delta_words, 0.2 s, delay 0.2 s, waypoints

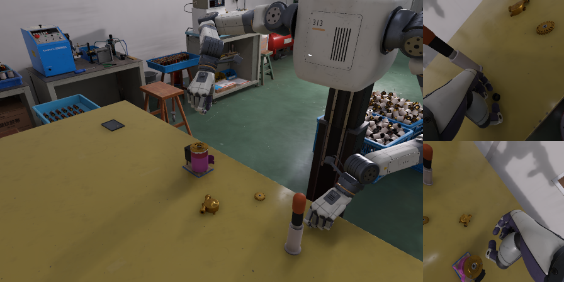R -31 429 930, 0 100 0, -38 0 -93, 5, tips 18 33 106, 18 61 108, 6 44 74, -10 40 66, -21 39 59. L 323 706 671, 0 100 1, 91 0 42, 17, tips 17 -24 107, 17 -69 107, 6 -44 74, -10 -40 66, -22 -39 60. Base. Camera 712, -1 50 86, 100 2 0

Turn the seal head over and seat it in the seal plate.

R right 0 close 1t500501500i500500499m500500500r500500500l500501499 L left 1 down 9 near 1 tipaway 0t500500500i500500500m500500500r500500500l501500500 B500500500
